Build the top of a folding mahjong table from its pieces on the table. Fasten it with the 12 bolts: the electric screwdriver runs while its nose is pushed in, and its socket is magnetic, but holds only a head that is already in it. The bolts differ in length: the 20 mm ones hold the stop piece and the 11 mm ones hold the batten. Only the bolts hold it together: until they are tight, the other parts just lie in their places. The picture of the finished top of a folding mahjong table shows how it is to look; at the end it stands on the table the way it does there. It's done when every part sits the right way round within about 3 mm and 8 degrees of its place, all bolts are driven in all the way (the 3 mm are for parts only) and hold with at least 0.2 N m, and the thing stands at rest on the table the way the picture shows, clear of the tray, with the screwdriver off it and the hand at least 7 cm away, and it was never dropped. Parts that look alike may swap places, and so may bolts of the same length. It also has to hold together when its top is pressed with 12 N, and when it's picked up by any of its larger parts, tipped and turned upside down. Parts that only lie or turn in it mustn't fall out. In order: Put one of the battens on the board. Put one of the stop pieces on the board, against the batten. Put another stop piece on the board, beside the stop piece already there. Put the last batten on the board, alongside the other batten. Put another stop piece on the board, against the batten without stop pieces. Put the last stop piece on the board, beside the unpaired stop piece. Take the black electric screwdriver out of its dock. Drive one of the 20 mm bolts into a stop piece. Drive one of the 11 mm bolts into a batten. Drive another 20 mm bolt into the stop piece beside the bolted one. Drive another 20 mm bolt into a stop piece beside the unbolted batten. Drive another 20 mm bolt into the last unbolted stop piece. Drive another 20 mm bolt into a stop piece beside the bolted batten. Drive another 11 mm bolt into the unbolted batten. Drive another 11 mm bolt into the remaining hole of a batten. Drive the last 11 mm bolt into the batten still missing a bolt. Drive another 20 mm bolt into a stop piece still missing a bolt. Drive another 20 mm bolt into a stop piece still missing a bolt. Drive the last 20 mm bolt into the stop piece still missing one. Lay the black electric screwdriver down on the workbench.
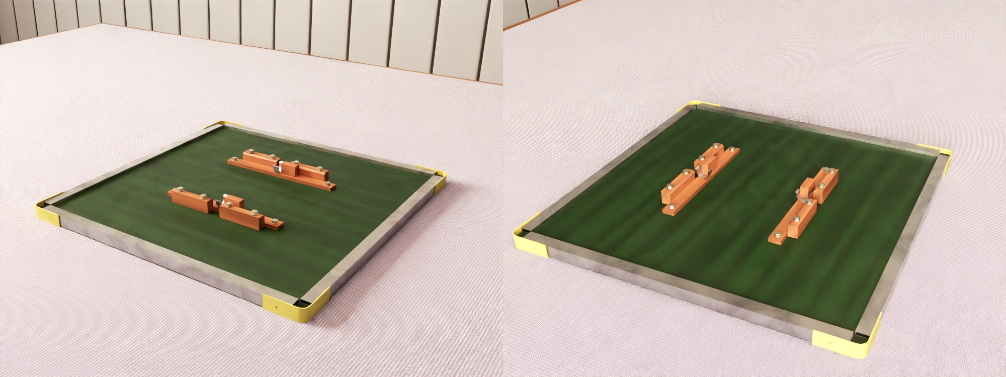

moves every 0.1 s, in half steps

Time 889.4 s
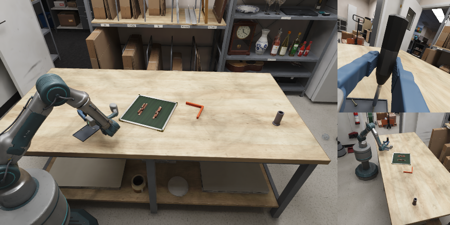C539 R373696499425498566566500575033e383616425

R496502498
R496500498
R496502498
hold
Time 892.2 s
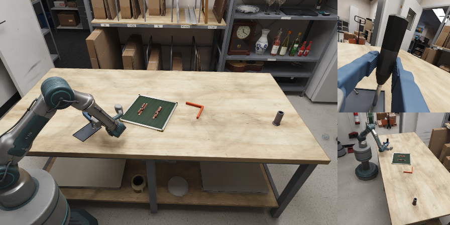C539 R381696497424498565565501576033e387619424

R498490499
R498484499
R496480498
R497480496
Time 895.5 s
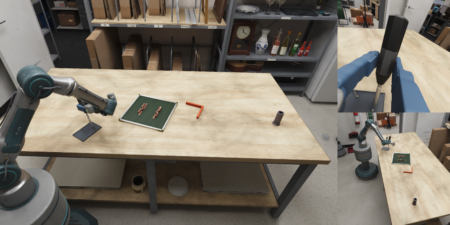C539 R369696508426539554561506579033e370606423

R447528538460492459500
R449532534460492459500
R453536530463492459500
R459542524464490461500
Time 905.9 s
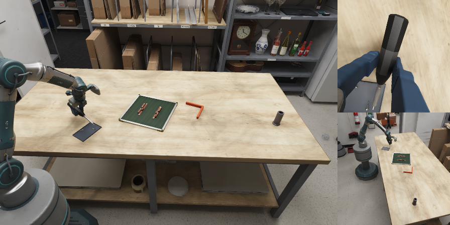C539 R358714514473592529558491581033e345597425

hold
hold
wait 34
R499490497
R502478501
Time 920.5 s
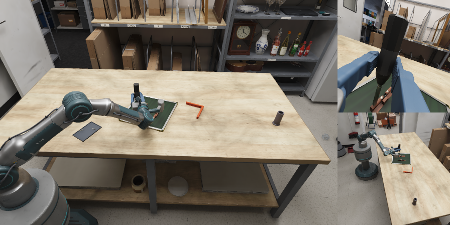C539 R453692530478498598598501522033e401638426

hold
hold
hold
hold
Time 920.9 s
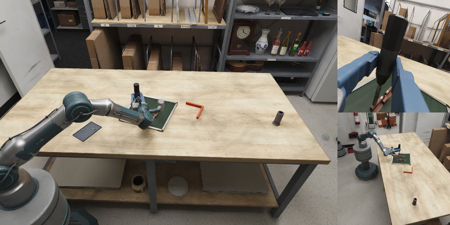C539 R453692530478498598598501522033e401638426

hold
hold
hold
R496506498
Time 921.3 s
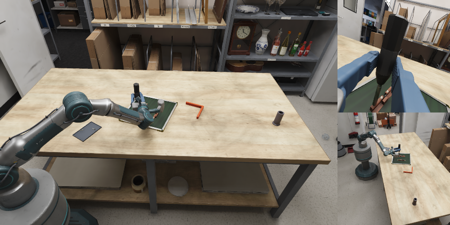C539 R453692530478498598598501522033e401638426

R496510498
R496512498
hold
hold
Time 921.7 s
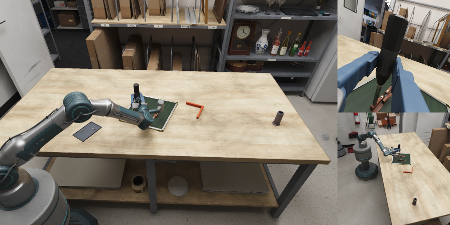C539 R453693530478498597597501522033e402639426

R499508497
hold
R498510499
hold
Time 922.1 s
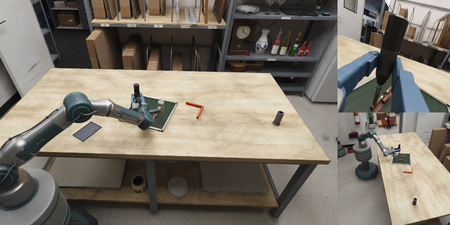C539 R453693530478497597597501522033e402639426

hold
R497510496
hold
hold
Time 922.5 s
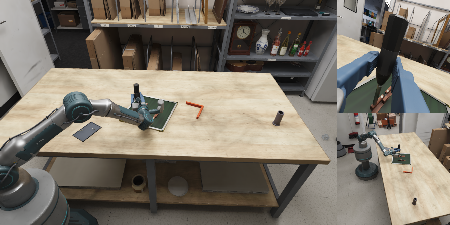C539 R453693530478497598598500522033e402639426

hold
hold
hold
R496510498
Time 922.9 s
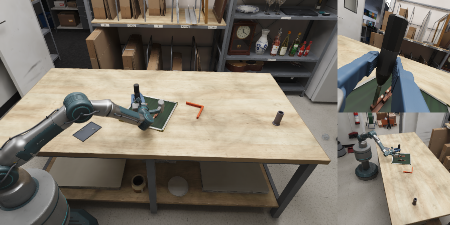C539 R453693530478497597597501522033e402639426

hold
hold
hold
hold
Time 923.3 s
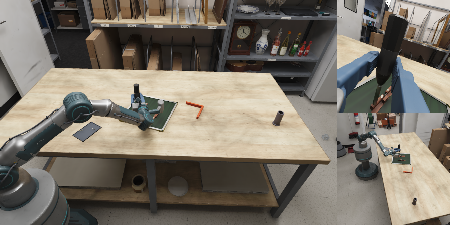C539 R453693530478497598598500522033e402639426

hold
hold
hold
hold
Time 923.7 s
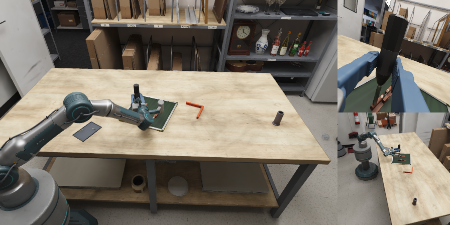C539 R453693530478497598598500522033e402639426

R498508499
hold
R498510499
hold
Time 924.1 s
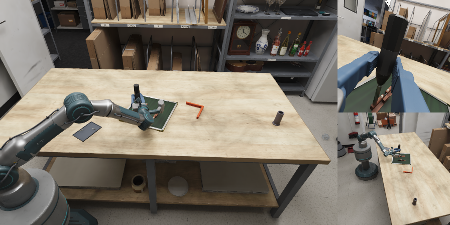C539 R453694530478497597597501522033e402640426

hold
hold
hold
hold
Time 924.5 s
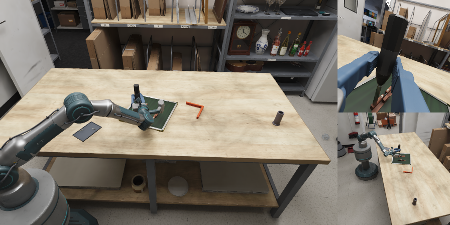C539 R453694530478497597598501522033e402639426

hold
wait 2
R498504499
R496498503496500498500
R494496512488500496500
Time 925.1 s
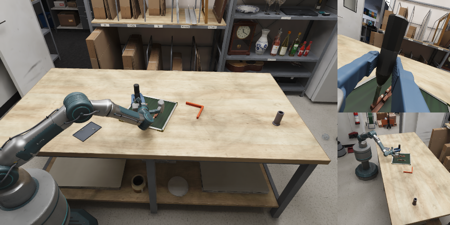C539 R453693531478499598598501522033e401639426

R490500529475500492500
R487506538466500492500
R487508543464502491500
R488512541464502491500
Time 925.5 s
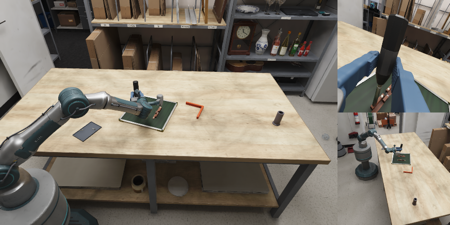C539 R451695538478523595597501523033e397634429

R488514541464502491500
R491514536468502493500
R493510532476500494500
R493500528482500495500
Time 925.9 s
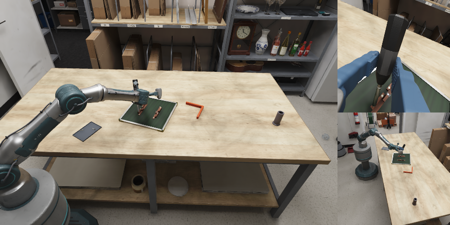C539 R449698546480547586598501522033e393634434

R494490524485500494500
R491480522487502495500
R491476522490500497500
R491478518495500497500
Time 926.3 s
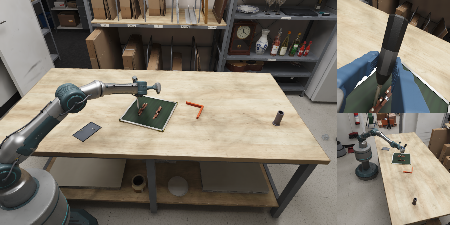C539 R448696551482556581598500522033e391635437

hold
R496492500
hold
R499494497
hold
